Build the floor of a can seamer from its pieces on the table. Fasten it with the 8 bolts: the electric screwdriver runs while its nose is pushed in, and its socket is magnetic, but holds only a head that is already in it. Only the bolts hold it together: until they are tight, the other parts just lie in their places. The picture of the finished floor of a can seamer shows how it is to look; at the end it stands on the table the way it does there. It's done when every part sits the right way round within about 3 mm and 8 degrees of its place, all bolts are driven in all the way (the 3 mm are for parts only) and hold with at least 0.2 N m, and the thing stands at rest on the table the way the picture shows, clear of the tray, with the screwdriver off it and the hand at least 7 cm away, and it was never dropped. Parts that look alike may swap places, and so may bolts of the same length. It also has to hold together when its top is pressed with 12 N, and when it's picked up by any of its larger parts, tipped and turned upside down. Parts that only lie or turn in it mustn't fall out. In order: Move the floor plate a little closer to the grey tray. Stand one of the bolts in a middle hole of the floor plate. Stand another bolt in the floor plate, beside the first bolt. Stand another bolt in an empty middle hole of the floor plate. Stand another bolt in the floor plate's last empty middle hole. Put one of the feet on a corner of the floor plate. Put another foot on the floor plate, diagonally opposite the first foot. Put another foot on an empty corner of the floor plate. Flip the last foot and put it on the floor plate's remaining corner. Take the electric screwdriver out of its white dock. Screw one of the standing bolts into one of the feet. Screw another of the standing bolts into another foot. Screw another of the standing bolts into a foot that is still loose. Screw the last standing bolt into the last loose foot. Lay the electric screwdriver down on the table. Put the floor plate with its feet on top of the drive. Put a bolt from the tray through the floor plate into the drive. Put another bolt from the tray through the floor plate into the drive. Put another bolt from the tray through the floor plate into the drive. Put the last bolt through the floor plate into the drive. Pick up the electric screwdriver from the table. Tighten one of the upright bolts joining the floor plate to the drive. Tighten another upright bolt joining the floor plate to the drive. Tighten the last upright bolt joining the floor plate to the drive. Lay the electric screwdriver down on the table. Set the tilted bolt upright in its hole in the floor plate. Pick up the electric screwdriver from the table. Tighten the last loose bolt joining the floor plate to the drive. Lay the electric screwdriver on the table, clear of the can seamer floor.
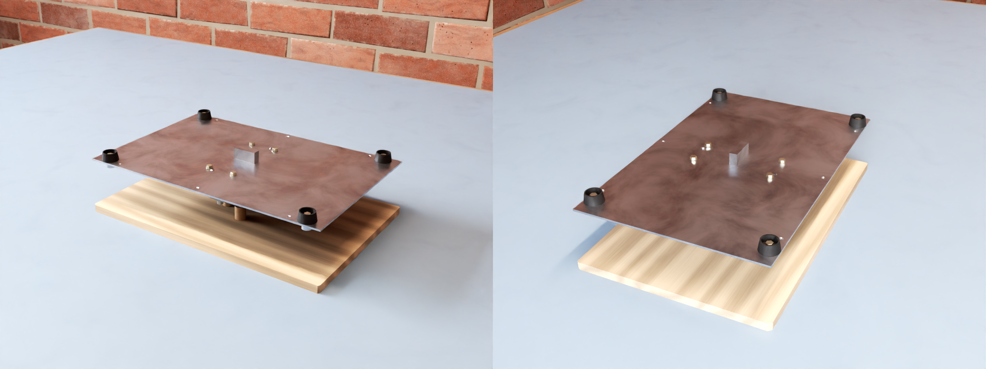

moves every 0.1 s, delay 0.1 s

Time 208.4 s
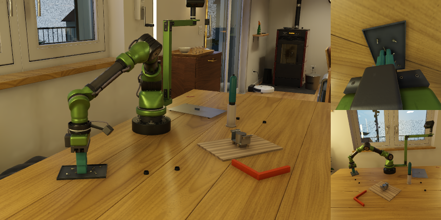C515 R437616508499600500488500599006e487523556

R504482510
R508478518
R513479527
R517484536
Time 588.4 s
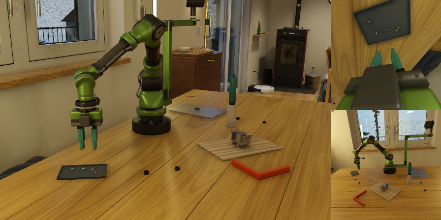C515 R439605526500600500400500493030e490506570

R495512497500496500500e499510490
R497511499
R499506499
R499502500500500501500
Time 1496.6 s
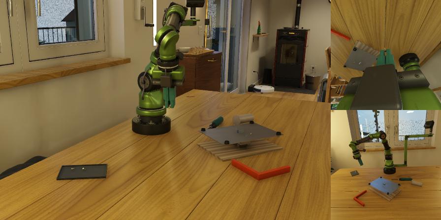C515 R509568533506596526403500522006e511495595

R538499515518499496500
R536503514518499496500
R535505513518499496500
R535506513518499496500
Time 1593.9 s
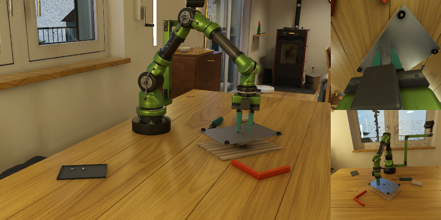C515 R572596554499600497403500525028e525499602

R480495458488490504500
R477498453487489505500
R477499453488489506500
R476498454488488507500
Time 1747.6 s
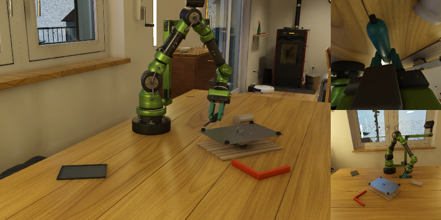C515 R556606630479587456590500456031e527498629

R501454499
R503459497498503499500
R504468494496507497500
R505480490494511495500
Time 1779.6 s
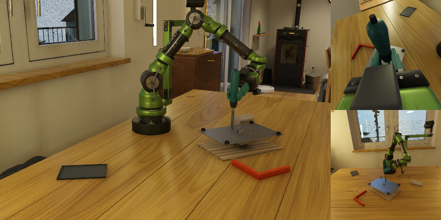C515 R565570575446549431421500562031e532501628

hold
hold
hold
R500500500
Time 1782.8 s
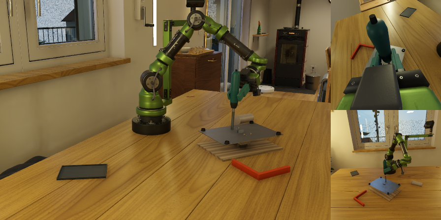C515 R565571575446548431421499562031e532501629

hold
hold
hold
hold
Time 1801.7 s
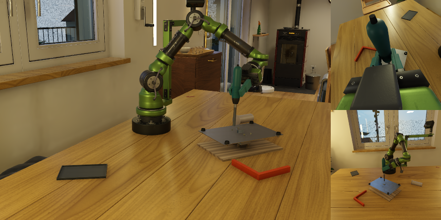C515 R567565571445546431422501563030e532502632

R510495481498512499500
R510498482501511499500
R509502485503510499500
R506505488503508499500
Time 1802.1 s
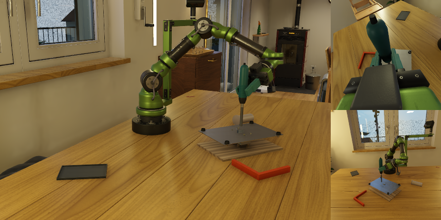C515 R571563563434547441435502576030e541509628

R504506491502506500500
R503506493
R503506496501501500500
R502503498
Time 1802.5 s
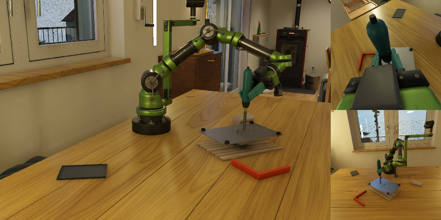C515 R573566559430549448441500580030e547515624

hold
hold
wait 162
R500501500
R499505500
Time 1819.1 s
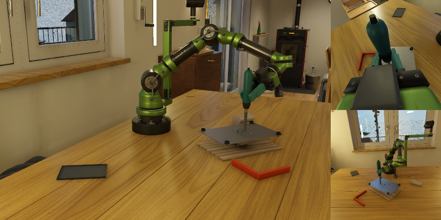C515 R573567559430549449441500581030e548516623

R499507500
R500505500
R500503501
R499502500
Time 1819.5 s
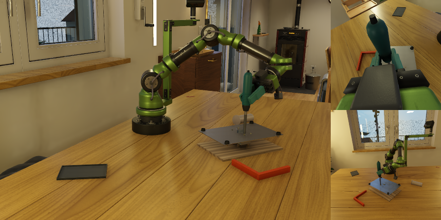C515 R573569559430549448441500581030e548516623

R500501500
R500500499
hold
hold
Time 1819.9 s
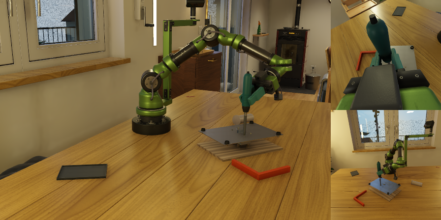C515 R573570559430549448441500581030e548517623

R500499498
hold
R499500498
hold
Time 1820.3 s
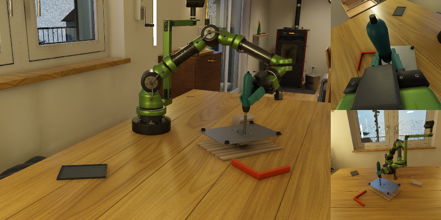C515 R573570558430549449441500581030e548517622

R499500498
hold
R500500498
hold
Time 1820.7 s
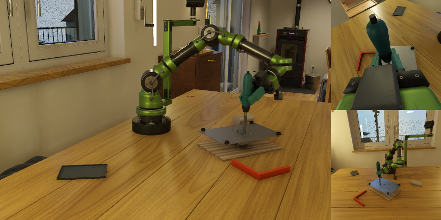C515 R573570558430550449441499581030e548516622

hold
hold
R500499500
R500498500
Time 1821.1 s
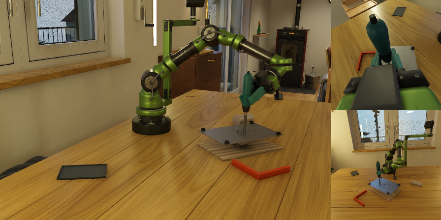C515 R573569557430549449441499581030e548517622

R500496500
R500494500
R500494500
R500495502
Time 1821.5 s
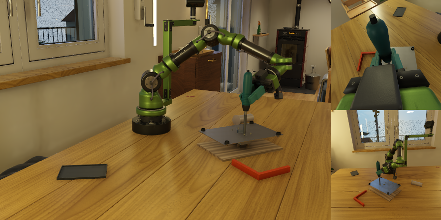C515 R573568557430549449441500581030e548516622

R501496502
hold
R500499500
hold
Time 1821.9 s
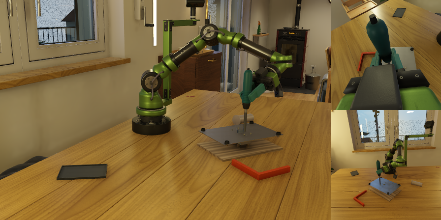C515 R573567558430549449441500581030e548516623

hold
Re506509515
hold
hold
hold
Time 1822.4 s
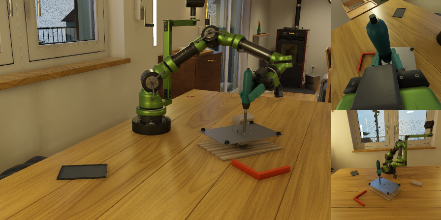C515 R573567558430549448441500581030e549518627

hold
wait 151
R501503502
R501506503
R501506502
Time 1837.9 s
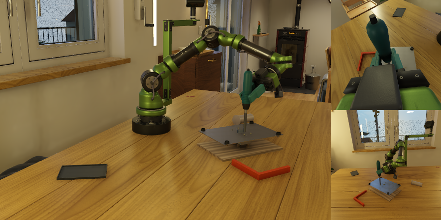C515 R573568558430549449441500581030e549518627

R500504501
R500503500
hold
hold
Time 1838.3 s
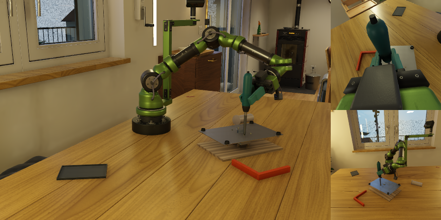C515 R573570559430549449441500581030e550519627

R500500499
hold
R500500499
hold
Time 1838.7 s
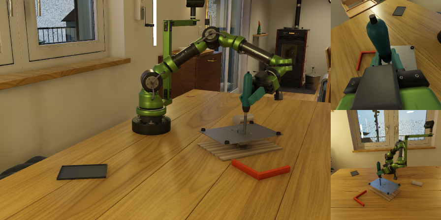C515 R573570558430549449441500581030e550519627

R499499498
hold
R499500498
R500500498
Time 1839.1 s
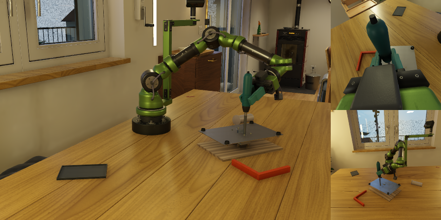C515 R573570558430550449441499581030e550519626

R500500498
hold
hold
hold
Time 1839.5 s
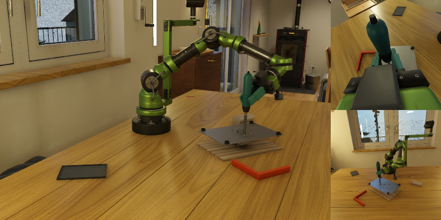C515 R573570558430550449441499581030e550519626

R500499499
R500498499
R500497499
R500495500
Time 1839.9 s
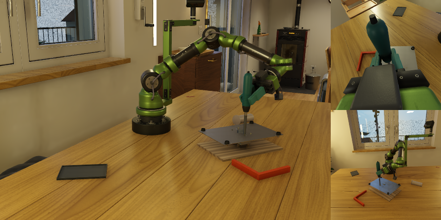C515 R573569557430549449441500581030e550519626

R500494500
R500494501
R500495502
R501497502
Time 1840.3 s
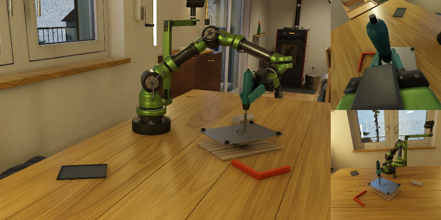C515 R573567557430549449441500581030e549518626

hold
hold
hold
Re504507510
hold
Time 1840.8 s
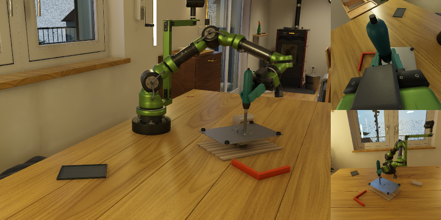C515 R573567558430549449441500581030e549518627

R500499500
hold
hold
hold
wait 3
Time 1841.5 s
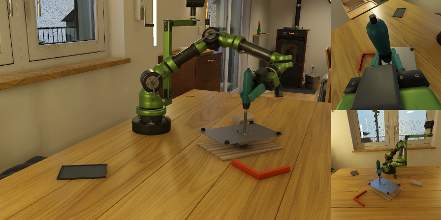C515 R573567558430549449441500581030e550520629

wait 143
R500500500
R501503502
R502506503
R501506502
R500504500
R500503500
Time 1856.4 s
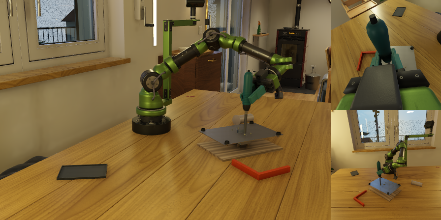C515 R573569559430549448441500581030e551520629

R500502500
hold
hold
R500499499
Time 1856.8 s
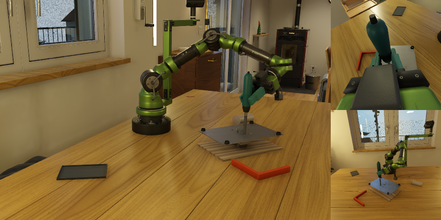C515 R573570558430549449441500581030e551521629

R499499498
hold
R499500499
R499500499
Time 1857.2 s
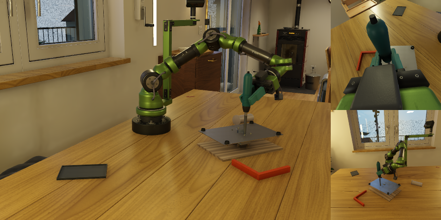C515 R573570558430550449441500581030e551521629

R499500498
hold
R499500498
R499500499
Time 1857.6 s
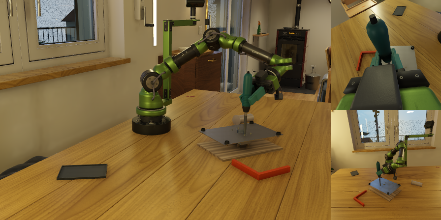C515 R573570558430550449441499581030e551520629

R499500499
hold
R499499499
R500498500
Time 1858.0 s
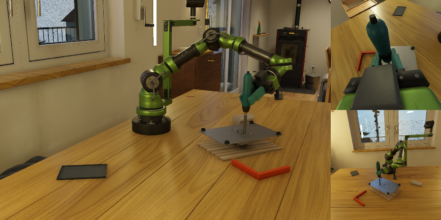C515 R573569557430550449441500581030e551520629

R500497500
R500495500
R500494500
R501494501
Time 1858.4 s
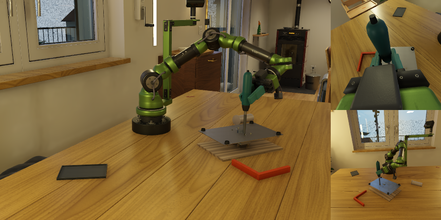C515 R572568557430549449441500581030e550520629

R501495502
hold
hold
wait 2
Re504506506
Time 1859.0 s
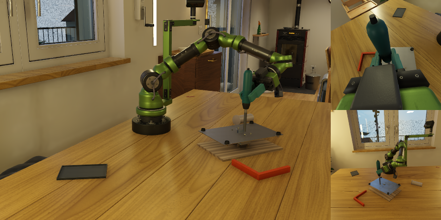C515 R573567558430549449441500581030e550520629

hold
hold
R501499500
hold
hold
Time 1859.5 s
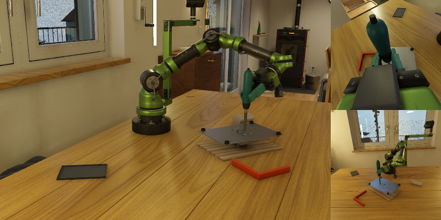C515 R573567558430549448441500581030e551521631

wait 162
R500499500
R501495501
R503491502499499500500
R508493504499496500500
R513497506500493501500
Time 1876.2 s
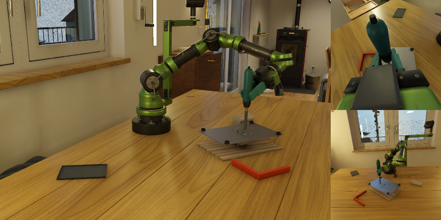C515 R573565558430549448440500580030e550521631

R514500507500492501500
R512502506500493500500
R508504504500495500500
R504506502
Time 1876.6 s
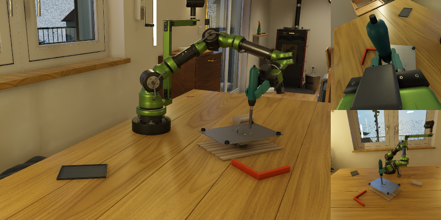C515 R579565561436549441432500573030e550521634

R502505501
hold
hold
hold
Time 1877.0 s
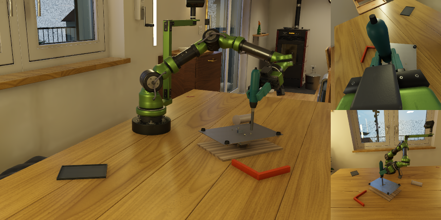C515 R580567561437549440431500572030e551521634

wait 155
R499501500500495500500
R499503501500491500500
R500505501500493500500
R500504500
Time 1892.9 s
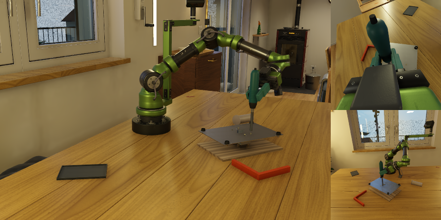C515 R580567562441549435426500567030e548519636

R500502500
R500501500
hold
hold
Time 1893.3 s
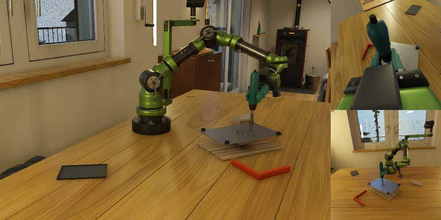C515 R580569562443549434424500565030e548518636

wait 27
R500500500
R500501500
R500502501
hold
R500500500
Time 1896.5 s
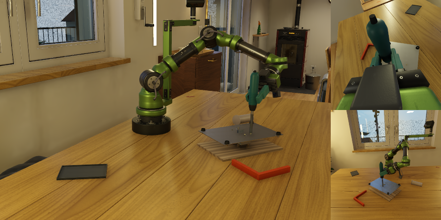C515 R580570562443549434425500566030e548519636

R500500500
R500501500
hold
hold
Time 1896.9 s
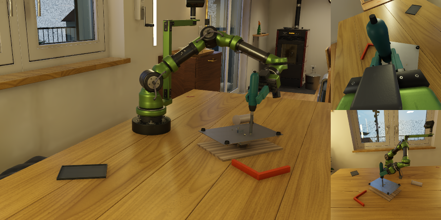C515 R580570561443549434424500566030e548519637

hold
R500500500
R500500499
R500499498
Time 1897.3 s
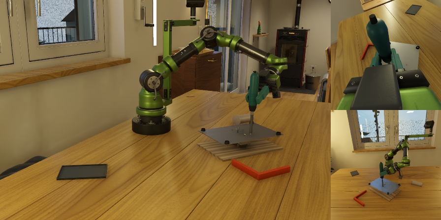C515 R580570561443549434424500566030e548519637

R499499498
hold
hold
hold
